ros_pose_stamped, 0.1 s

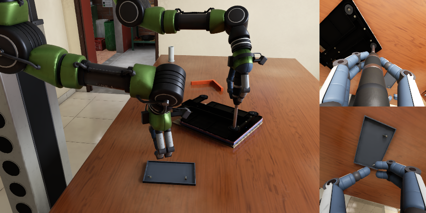R 388 -125 80, 0 0 -100, 50 -87 0, 10, tips 0 -14 129, 12 13 130, -12 13 131. L 603 104 170, -1 0 -100, 34 -94 0, 19, tips 0 21 145, 12 -16 146, -12 -14 145. Base. Camera 512 -728 511, -18 89 -42, 98 19 -2
right_pose: {position: {x: 0.3879, y: -0.1249, z: 0.0803}, orientation: {x: -0.966, y: -0.258, z: -0.001, w: 0.001}}
right_gripper: {position: 0.0097}
right_thumb: {thumb_x: 0.0000, thumb_y: -0.0138, thumb_z: 0.1292}
right_index: {index_x: 0.0115, index_y: 0.0128, index_z: 0.1304}
right_middle: {middle_x: -0.0115, middle_y: 0.0131, middle_z: 0.1308}
left_pose: {position: {x: 0.6026, y: 0.1038, z: 0.1700}, orientation: {x: 0.985, y: 0.172, z: -0.004, w: 0.000}}
left_gripper: {position: 0.0189}
left_thumb: {thumb_x: 0.0000, thumb_y: 0.0208, thumb_z: 0.1446}
left_index: {index_x: 0.0115, index_y: -0.0163, index_z: 0.1459}
left_middle: {middle_x: -0.0115, middle_y: -0.0142, middle_z: 0.1453}
base: {forward: 0.0000, left: 0.0000, turn_left: 0.000}

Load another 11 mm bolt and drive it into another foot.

right_pose: {position: {x: 0.3879, y: -0.1246, z: 0.0807}, orientation: {x: -0.966, y: -0.258, z: 0.000, w: 0.001}}
right_gripper: {position: 0.0098}
right_thumb: {thumb_x: 0.0000, thumb_y: -0.0139, thumb_z: 0.1291}
right_index: {index_x: 0.0115, index_y: 0.0126, index_z: 0.1304}
right_middle: {middle_x: -0.0115, middle_y: 0.0126, middle_z: 0.1308}
left_pose: {position: {x: 0.6016, y: 0.1013, z: 0.1702}, orientation: {x: 0.985, y: 0.172, z: -0.006, w: -0.003}}
left_gripper: {position: 0.0044}
left_thumb: {thumb_x: 0.0000, thumb_y: -0.0113, thumb_z: 0.1285}
left_index: {index_x: 0.0115, index_y: 0.0106, index_z: 0.1329}
left_middle: {middle_x: -0.0115, middle_y: 0.0071, middle_z: 0.1353}
base: {forward: -0.0001, left: 0.0002, turn_left: 0.000}
